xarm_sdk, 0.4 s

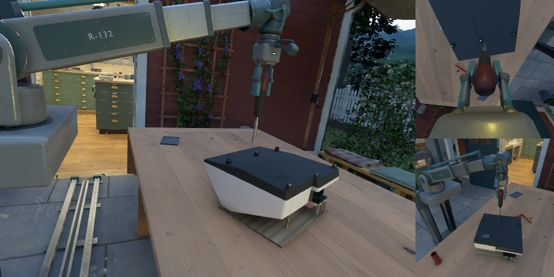R 679 85 1120, 0 -1 -100, -96 -27 0, 33. Base. Camera 261 -583 1163, 35 90 -26, 94 -33 10
arm.set_servo_cartesian([678.5, 85.0, 1119.7, -180.0, -0.4, -74.4])
arm.set_gripper_position(296)
base.move(0.0, 0.0, 0.0)

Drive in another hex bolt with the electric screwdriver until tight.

arm.set_servo_cartesian([691.8, 92.7, 1119.7, -180.0, 0.1, -74.4])
arm.set_gripper_position(136)
